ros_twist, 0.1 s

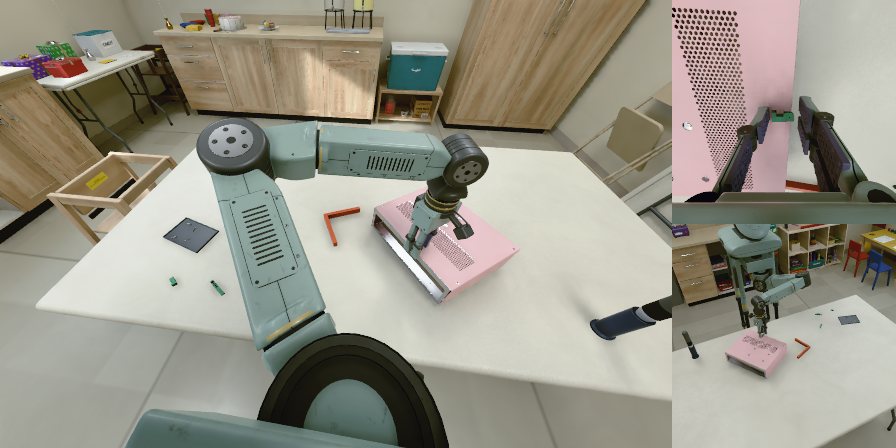R 596 -155 117, 0 0 -100, -62 79 0, 35. Base. Camera 233 11 582, 65 9 -75, 13 -99 0

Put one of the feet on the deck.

twist: {linear: {x: 0.000, y: 0.000, z: 0.000}, angular: {x: 0.00, y: 0.00, z: 0.00}}
gripper: {position: 0.022}
cmd_vel: {linear: {x: 0.000, y: 0.000}, angular: {z: 0.00}}
